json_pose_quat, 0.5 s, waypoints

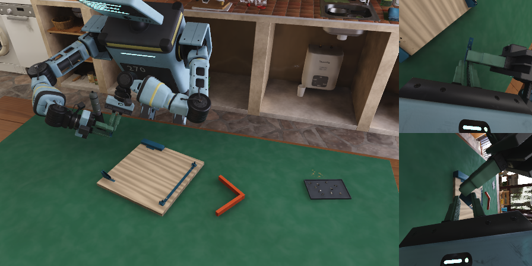R 510 -2 115, -36 80 -48, -9 48 87, 26. L 483 1 120, 51 -23 -83, 36 -82 45, 8. Base. Camera 1396 659 889, -76 -23 -60, -28 96 -1
{"right": {"position": [0.510, -0.002, 0.115], "rotation": [0.135, 0.129, -0.849, -0.494], "gripper": 0.026}, "left": {"position": [0.483, 0.001, 0.120], "rotation": [0.182, 0.926, 0.240, 0.228], "gripper": 0.008}, "base": [0.000, 0.000, 0.000]}

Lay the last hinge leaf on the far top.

{"right": {"position": [0.511, -0.005, 0.116], "gripper": 0.041}, "left": {"gripper": 0.000}}
